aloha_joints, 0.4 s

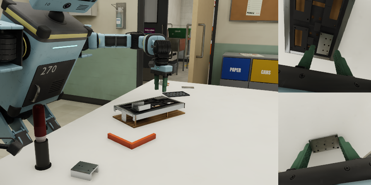R joints 111 86 -100 84 -89 71 -50, 410 -623 12, 0 0 -100, 74 -67 0, 65. L joints 120 44 -92 93 -90 88 -69, 555 246 115, 0 -1 -100, -88 48 0, 46. Torso joints 362. Base. Camera 945 -961 422, -37 89 -25, 92 39 2
[2.100, 0.767, -1.602, 1.630, -1.565, 1.535, -1.210, 0.42, 1.937, 1.504, -1.742, 1.471, -1.549, 1.236, -0.872, 0.59, 0.362, 0.000, 0.000, 0.000]

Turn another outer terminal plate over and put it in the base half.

[2.092, 0.772, -1.556, 1.646, -1.511, 1.504, -1.201, 0.48, 1.958, 1.518, -1.713, 1.480, -1.540, 1.289, -0.880, 0.50, 0.362, 0.000, 0.000, 0.000]
